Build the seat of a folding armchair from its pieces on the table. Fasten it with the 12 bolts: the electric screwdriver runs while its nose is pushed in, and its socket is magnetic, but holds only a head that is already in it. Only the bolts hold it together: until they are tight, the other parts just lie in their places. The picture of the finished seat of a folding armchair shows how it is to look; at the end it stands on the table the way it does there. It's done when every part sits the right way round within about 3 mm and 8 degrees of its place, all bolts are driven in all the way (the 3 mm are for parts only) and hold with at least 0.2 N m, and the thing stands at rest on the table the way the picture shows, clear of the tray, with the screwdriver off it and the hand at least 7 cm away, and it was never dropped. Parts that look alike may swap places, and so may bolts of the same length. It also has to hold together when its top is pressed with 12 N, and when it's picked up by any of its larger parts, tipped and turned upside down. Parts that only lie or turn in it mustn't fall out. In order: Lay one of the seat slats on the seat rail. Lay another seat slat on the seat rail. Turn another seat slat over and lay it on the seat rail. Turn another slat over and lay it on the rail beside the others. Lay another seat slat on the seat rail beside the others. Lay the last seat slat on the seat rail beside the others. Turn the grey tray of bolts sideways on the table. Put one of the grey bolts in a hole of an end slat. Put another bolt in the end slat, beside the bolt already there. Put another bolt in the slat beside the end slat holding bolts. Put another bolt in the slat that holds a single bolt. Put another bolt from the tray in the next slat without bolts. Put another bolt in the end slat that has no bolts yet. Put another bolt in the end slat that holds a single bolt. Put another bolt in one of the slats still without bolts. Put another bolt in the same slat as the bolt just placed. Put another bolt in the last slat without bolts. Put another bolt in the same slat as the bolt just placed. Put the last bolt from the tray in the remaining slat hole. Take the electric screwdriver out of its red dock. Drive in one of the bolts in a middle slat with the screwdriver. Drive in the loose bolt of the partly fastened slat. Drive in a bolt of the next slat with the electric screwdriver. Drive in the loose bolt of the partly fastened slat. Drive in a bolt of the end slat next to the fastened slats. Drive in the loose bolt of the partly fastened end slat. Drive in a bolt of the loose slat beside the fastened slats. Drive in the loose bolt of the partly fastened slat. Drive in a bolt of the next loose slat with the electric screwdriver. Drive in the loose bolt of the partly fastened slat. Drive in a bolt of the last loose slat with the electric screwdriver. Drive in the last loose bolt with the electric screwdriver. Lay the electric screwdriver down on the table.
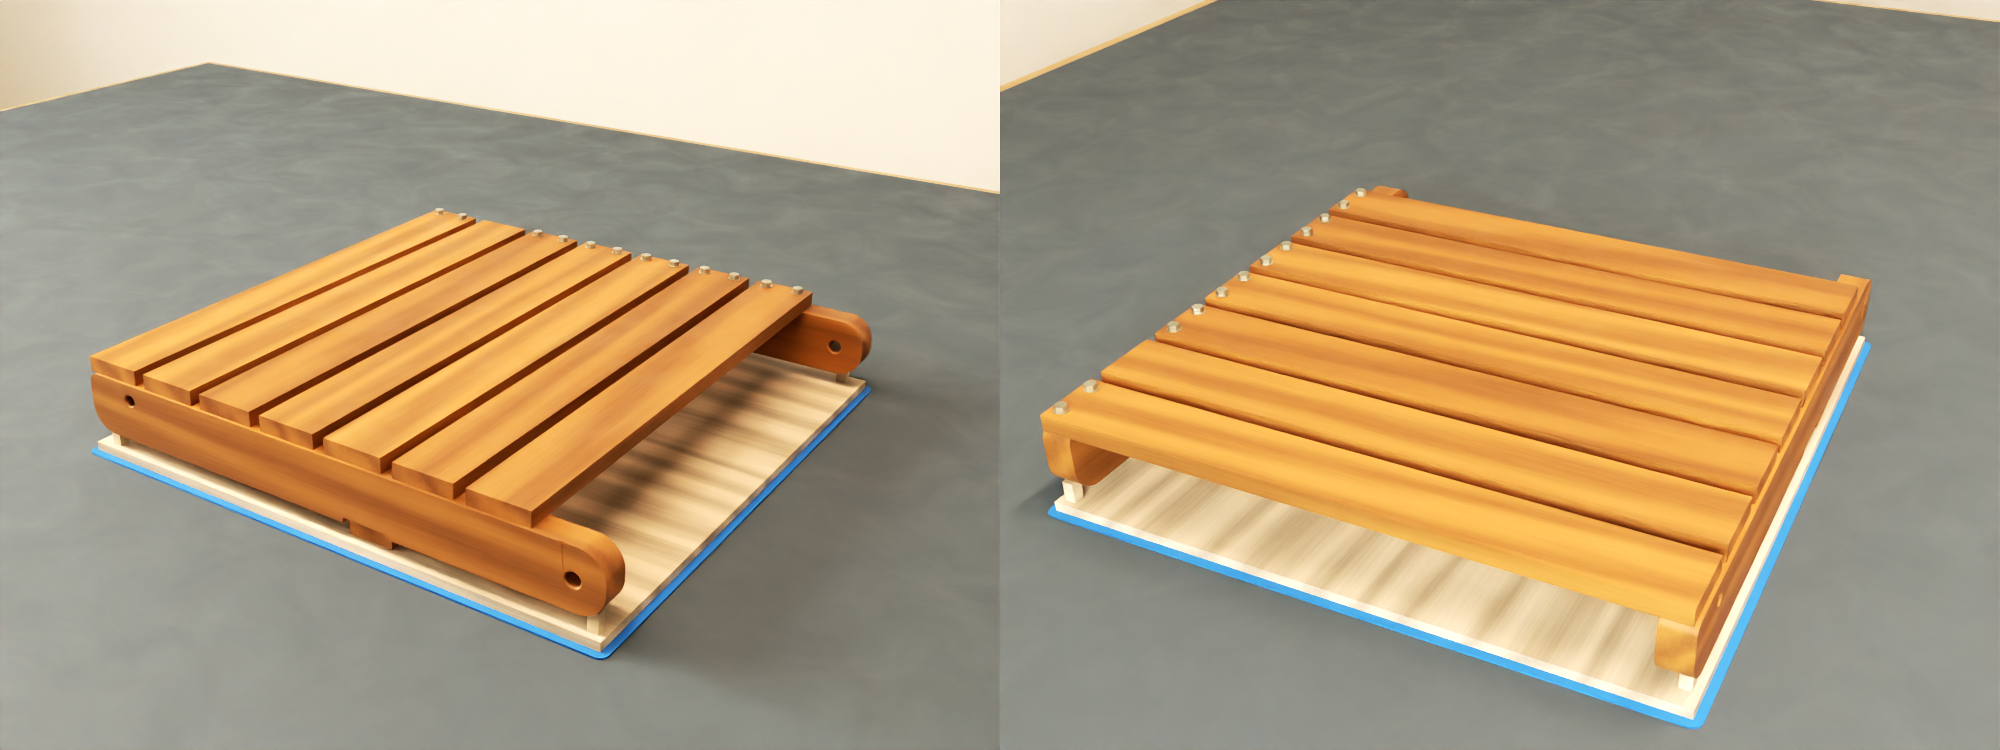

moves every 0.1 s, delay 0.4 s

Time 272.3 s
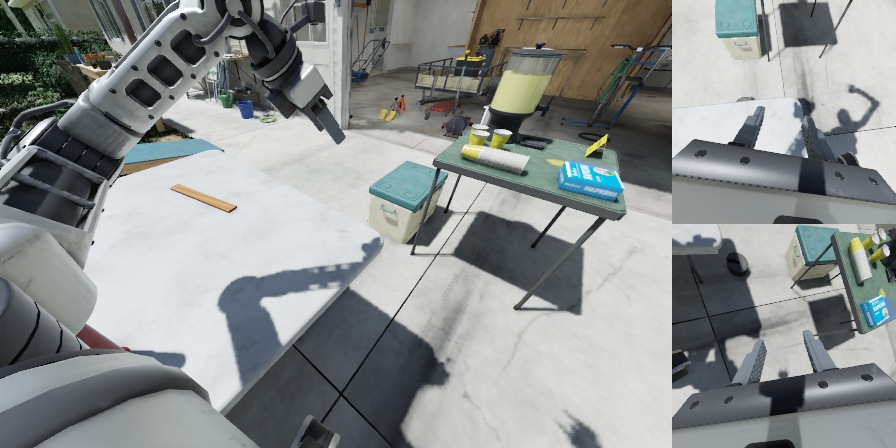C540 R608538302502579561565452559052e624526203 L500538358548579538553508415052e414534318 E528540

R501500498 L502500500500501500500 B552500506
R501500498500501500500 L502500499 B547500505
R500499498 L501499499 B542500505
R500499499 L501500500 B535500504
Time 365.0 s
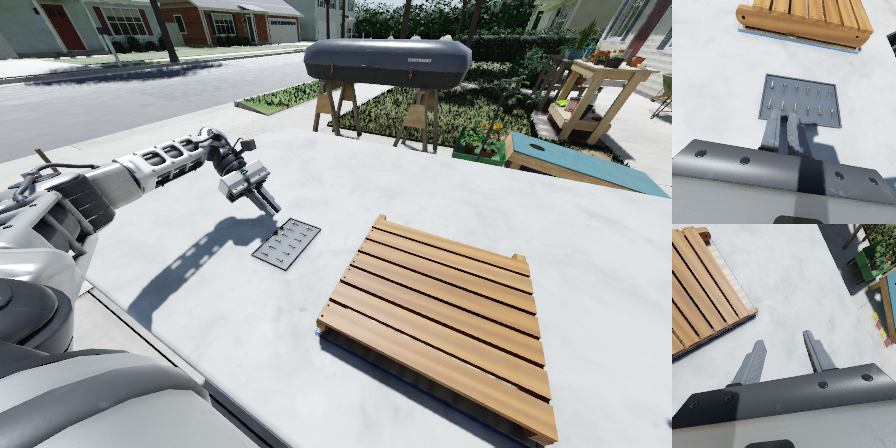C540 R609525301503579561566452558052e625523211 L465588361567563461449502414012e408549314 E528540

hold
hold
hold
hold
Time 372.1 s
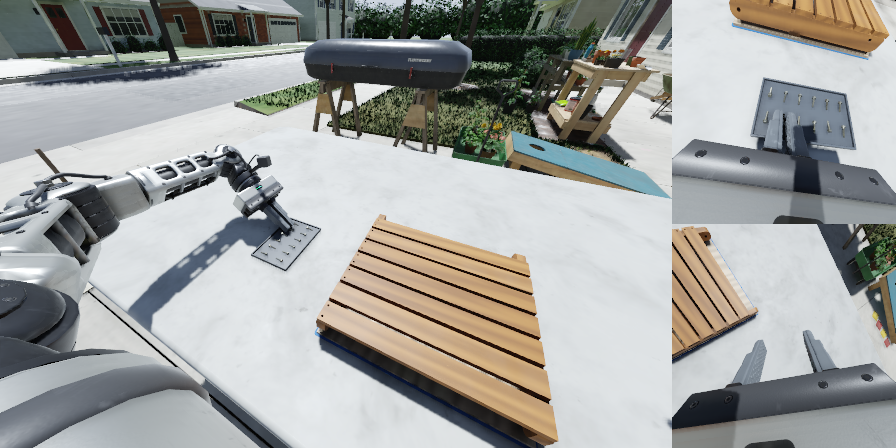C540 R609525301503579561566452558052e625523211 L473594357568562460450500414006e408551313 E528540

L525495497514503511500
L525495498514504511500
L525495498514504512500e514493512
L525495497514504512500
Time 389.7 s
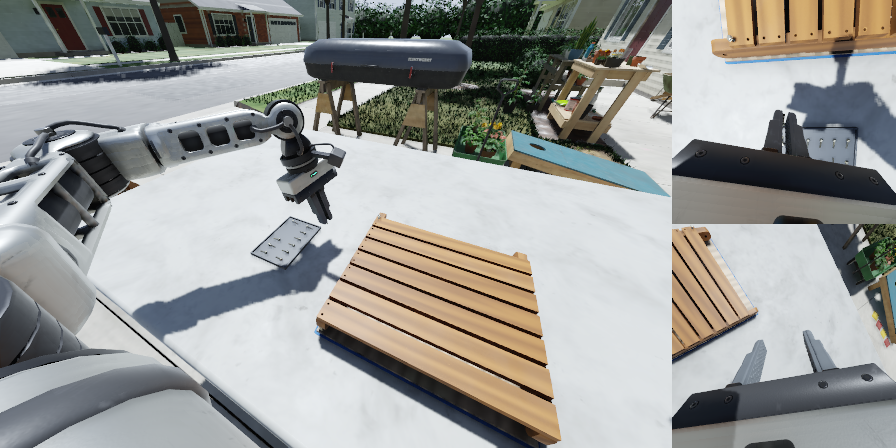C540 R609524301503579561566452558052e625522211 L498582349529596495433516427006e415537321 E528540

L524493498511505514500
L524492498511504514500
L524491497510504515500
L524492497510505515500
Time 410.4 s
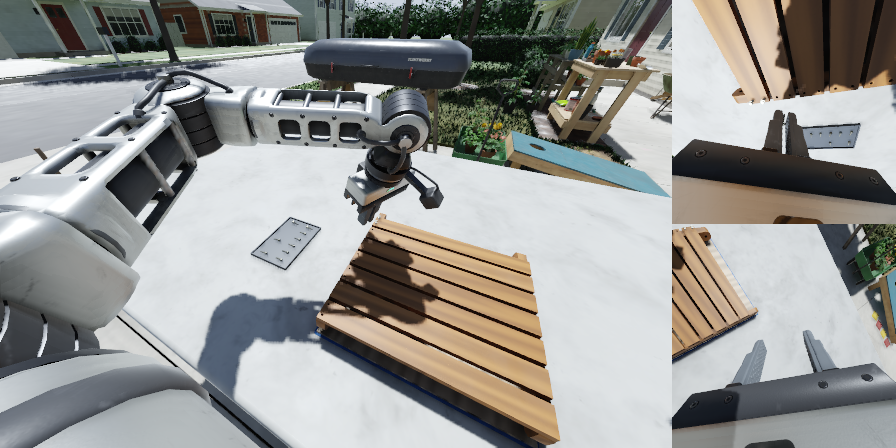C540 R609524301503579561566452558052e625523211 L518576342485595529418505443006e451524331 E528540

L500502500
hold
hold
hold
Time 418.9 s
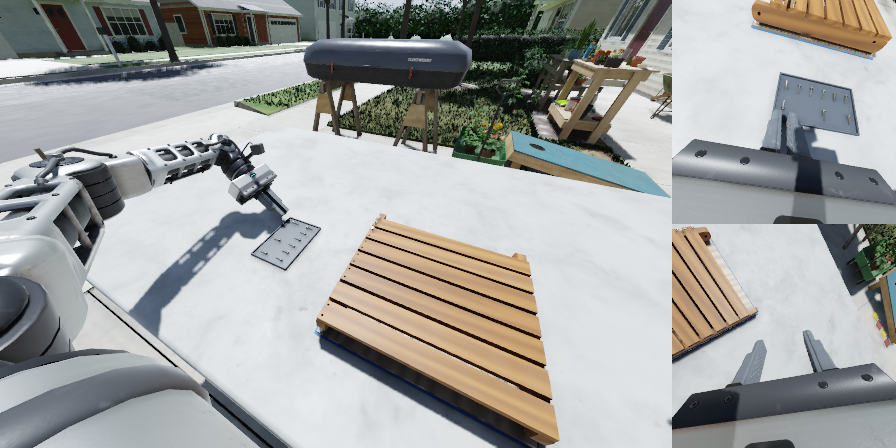C540 R609524301503579561566452558052e625523211 L469591365569562463453500412009e412544318 E528540

hold
hold
hold
hold
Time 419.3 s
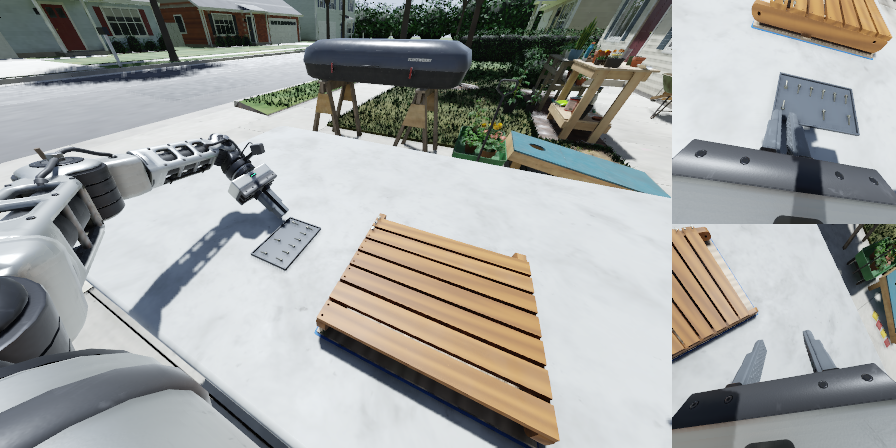C540 R609524301503579561566452558052e625523211 L469591365569562463453500412009e412544318 E528540

hold
hold
hold
hold
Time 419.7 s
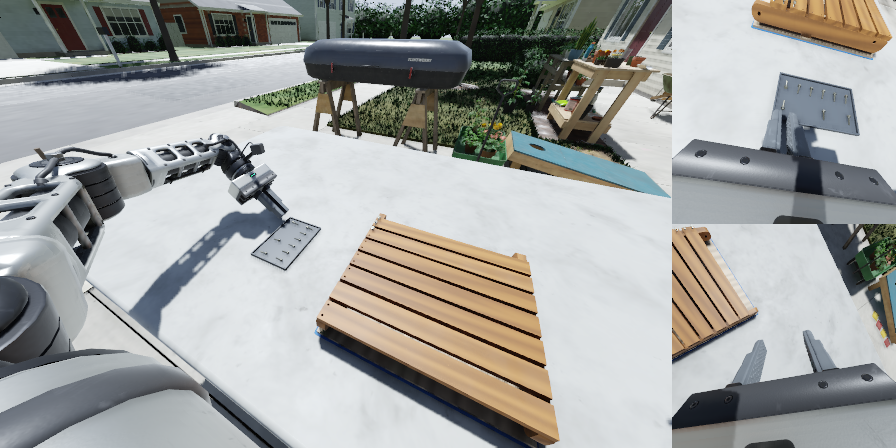C540 R609524301503579561566452558052e625523211 L469591365569562463453500412009e411544318 E528540

hold
hold
hold
hold
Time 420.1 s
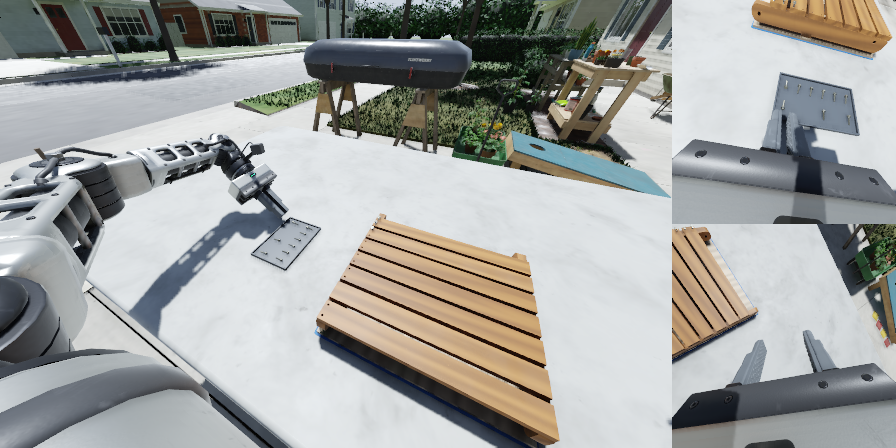C540 R609524301503579561566452558052e625523211 L469591365569562463453500412009e411544318 E528540

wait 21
L502500500500499500500
L509502497500495500500
L515504493500492500500
L517505492500492500500
L514505493499493500500
L508504496
L501502498
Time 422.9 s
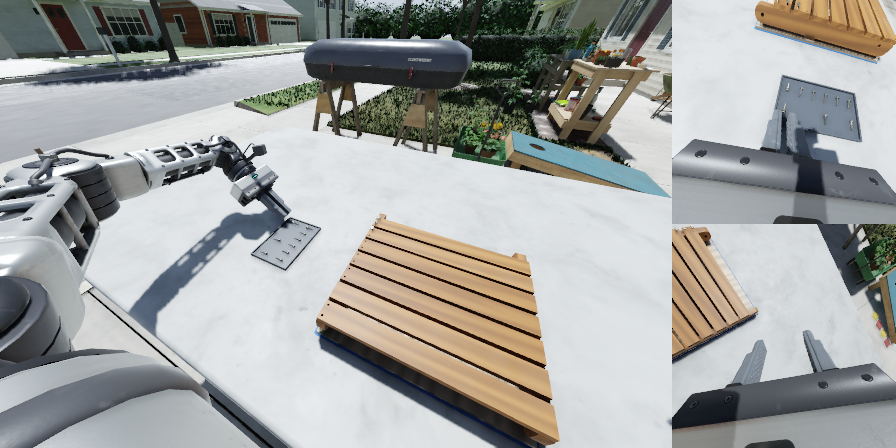C540 R609524301503579561566452558052e625523211 L471592364571562466457500410009e410544317 E528540

L499501498
L498500497
L499500498
L500501500
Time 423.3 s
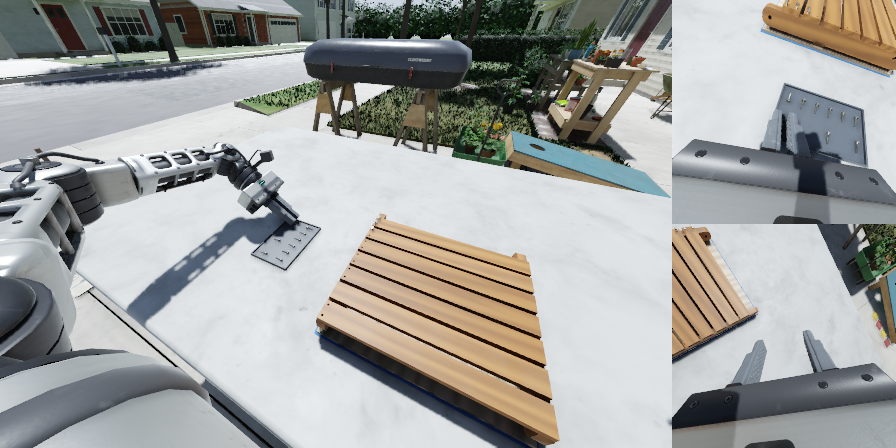C540 R609524301503579561566452558052e625523211 L476593362573562471464499407009e407544314 E528540

L500502501
L500502501
L500503500
hold
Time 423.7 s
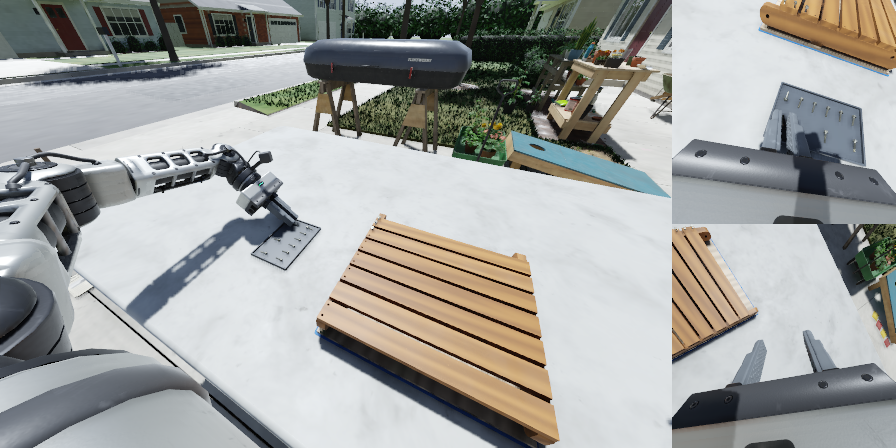C540 R609524301503579561566452558052e625523211 L476594361573561471464499407009e406544313 E528540

L500502500
L500501500500500500491
hold
hold
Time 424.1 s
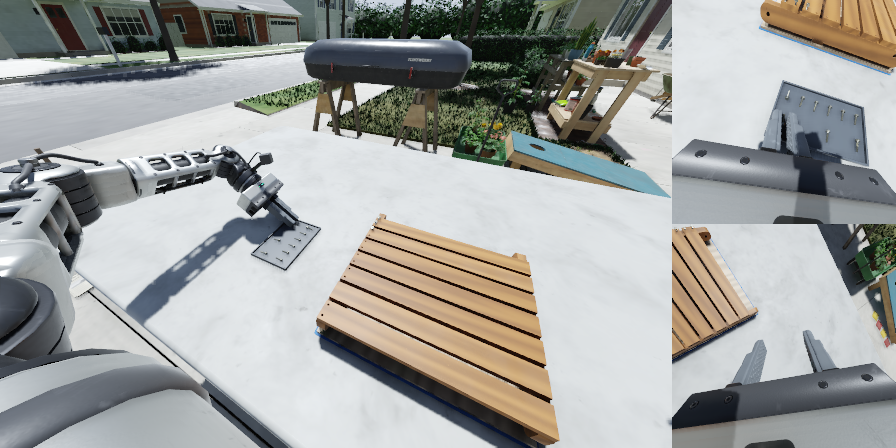C540 R609524301503579561566452558052e625523211 L476595361574561471464499407009e406544313 E528540

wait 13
L501494499501500501500
L503483499502500502500
L508480496505502505500
L514487492509503508500
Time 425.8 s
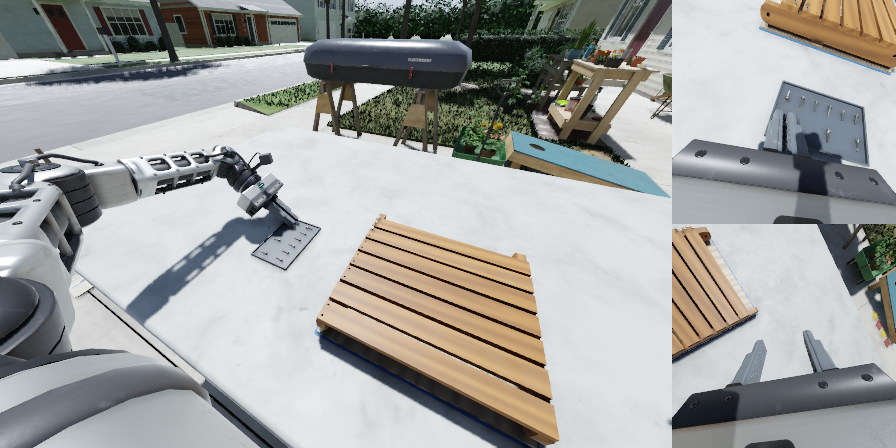C540 R609524301503579561566452558052e625523211 L476595362574561471464500407006e406544313 E528540

L519493490513504510500
L520494490515504511500
L521494490515504512500
L521495489514505512500
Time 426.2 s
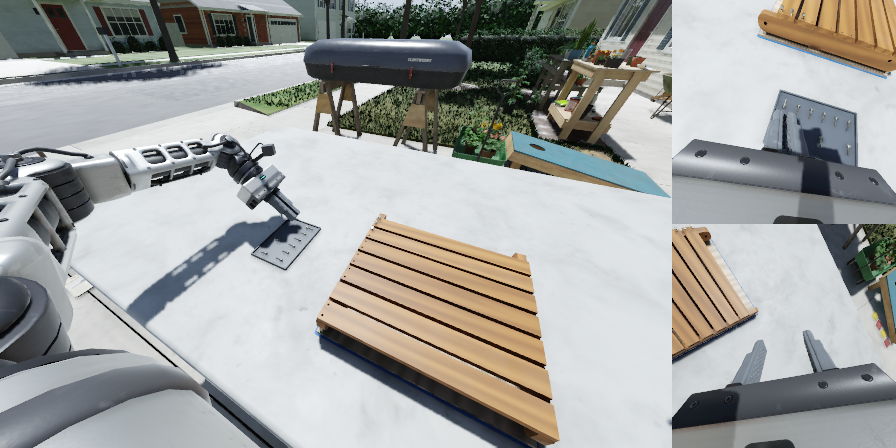C540 R609524301503579561566452558052e625523211 L478589360570567473462503407006e405542313 E528540

L521495489513505513500
L520495489513505513500e514492512
L520494489512506513500
L520494490512506514500
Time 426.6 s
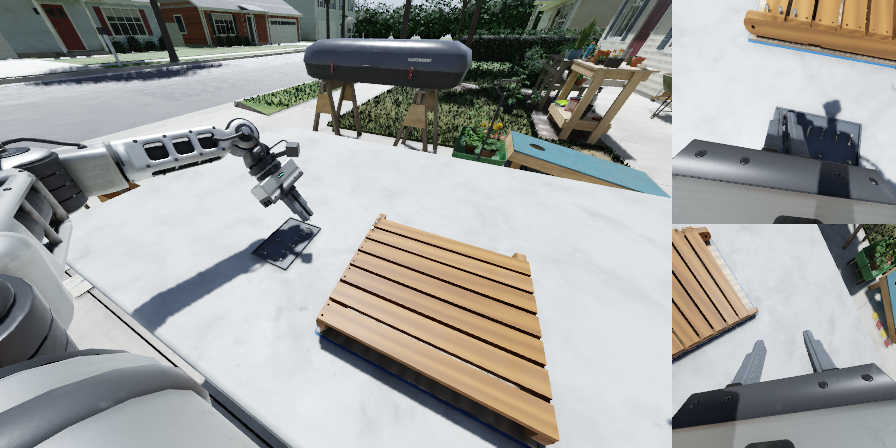C540 R609524301503579561566452558052e625523211 L487586356556582486455515412006e405539313 E528540

L520494489512506515500
L520494489511507515500
L520493489510507514500
L520493489510506515500
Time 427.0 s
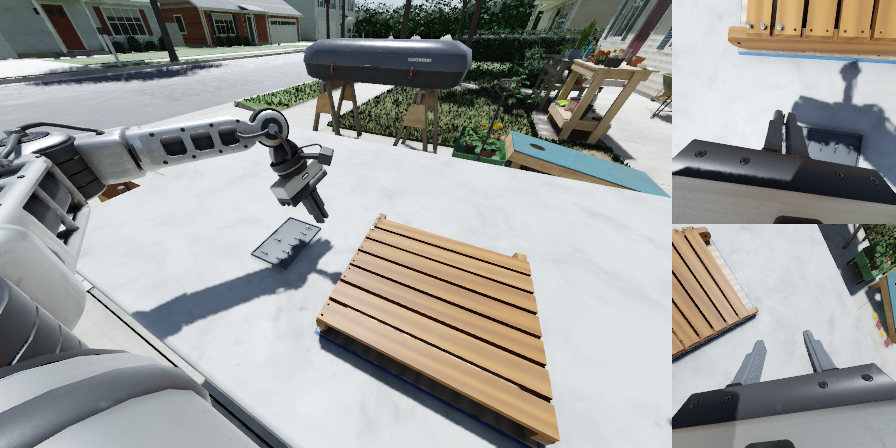C540 R609524301503579561566452558052e625523211 L496584351538592498445521419006e410536317 E528540

L519493489510506516500
L520492489509507516500
L520491489508507516500e544483510
L519491489508507516500
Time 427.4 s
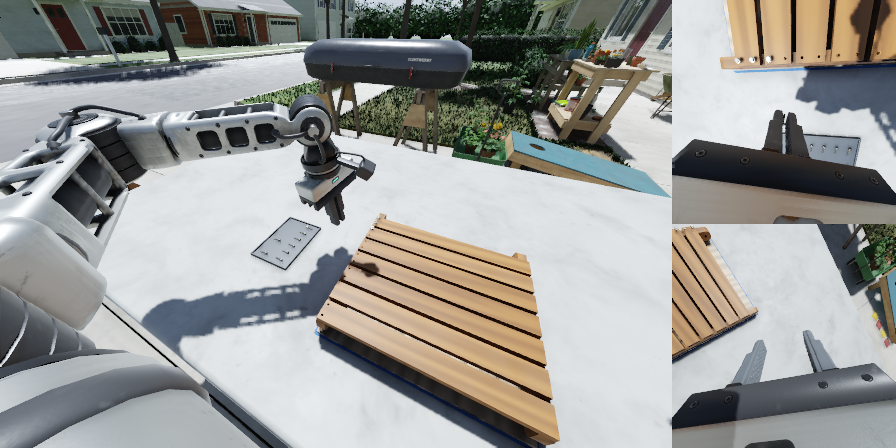C540 R609524301503579561566452558052e625523211 L504581346518598511433520429006e422533324 E528540

L519492489508506516500
L518494489507506515500e545485499
L514501492506505512500e535485497
L508511495503503507500
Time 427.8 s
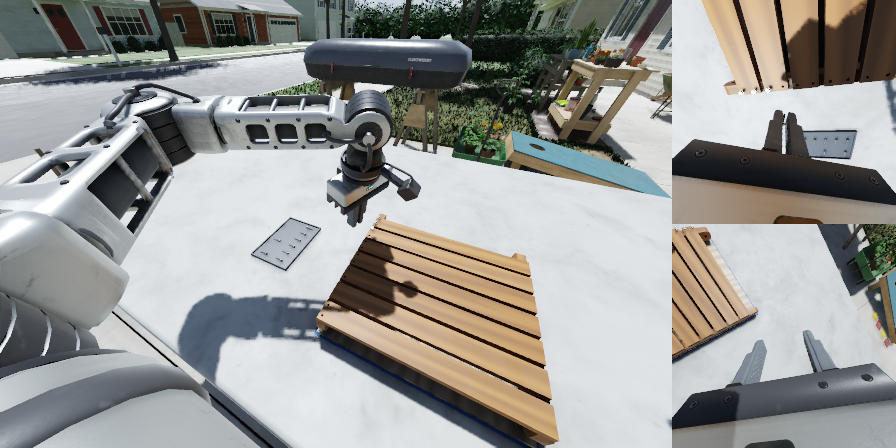C540 R609525301503579561566452558052e625523211 L512578342496597523422512438006e440528330 E528540

L504513498501501503500
hold
hold
hold
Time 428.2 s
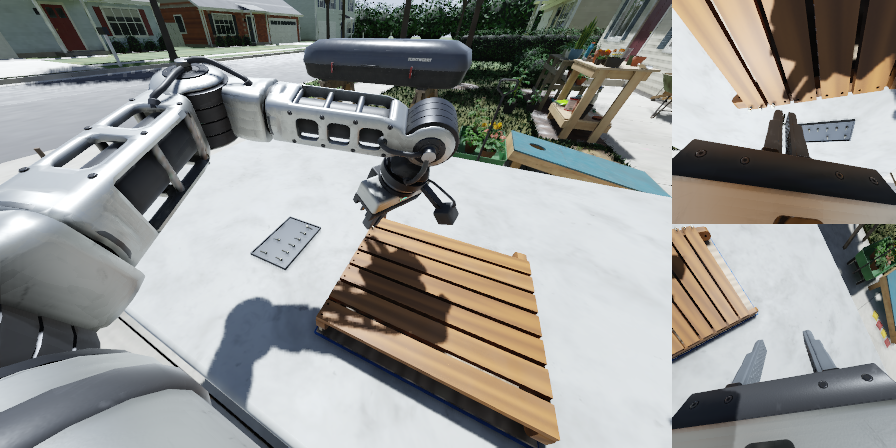C540 R609524301503579561566452558052e625523211 L519577338479592534416501445006e458521330 E528540

hold
hold
hold
hold
hold
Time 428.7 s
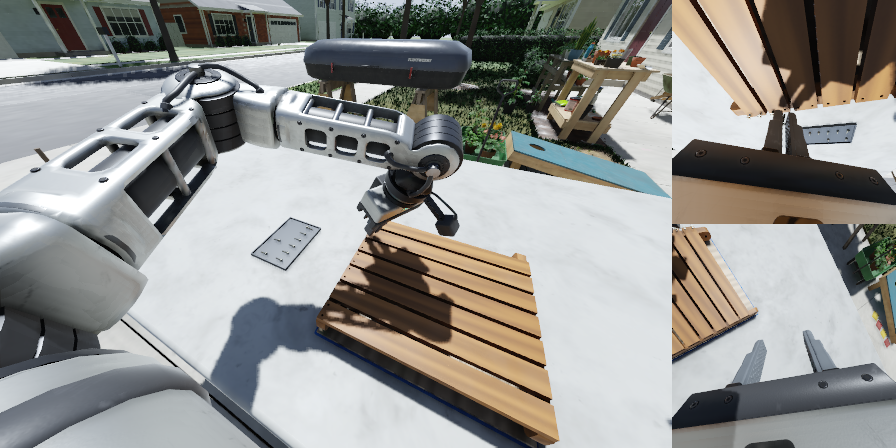C540 R609524301503579561566452558052e625523211 L520580337478591534416500446006e461522330 E528540

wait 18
L500501500
L501502500
L501503500
hold
L500502500
hold
L500502500
hold
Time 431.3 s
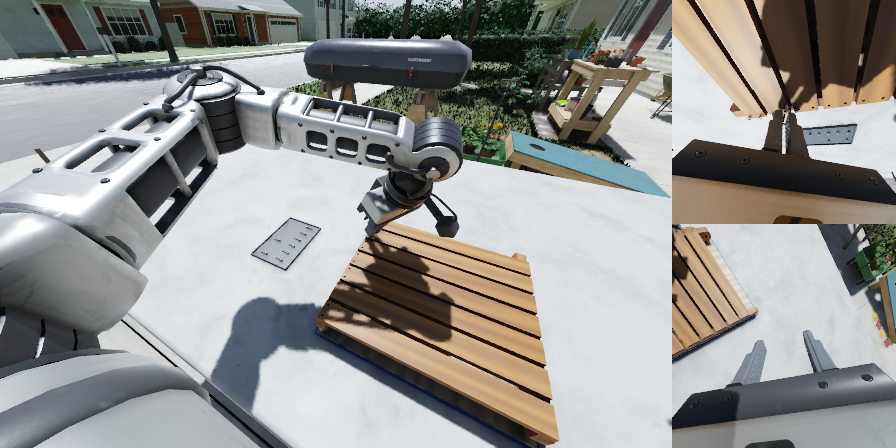C540 R609524301503579561566452558052e625523211 L520580338478591534416500446006e461522330 E528540

L500502500
L500502499
L500502499
L500503499
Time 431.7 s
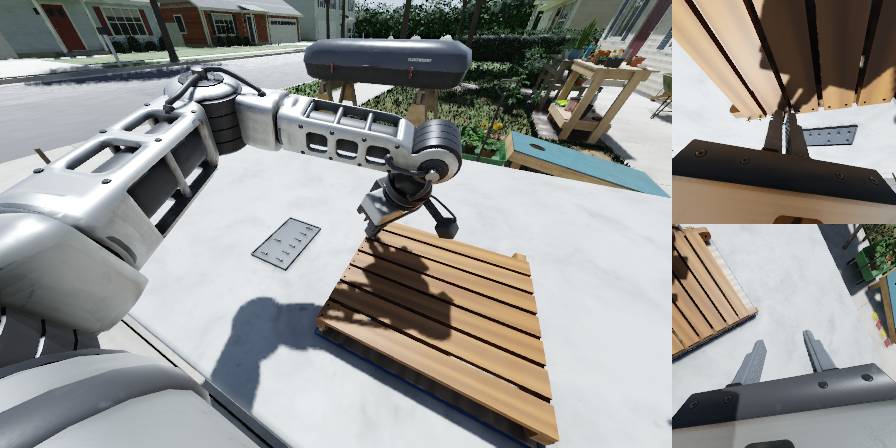C540 R609524301503579561566452558052e625523211 L520581338478591534416500446006e461523330 E528540

hold
hold
hold
hold
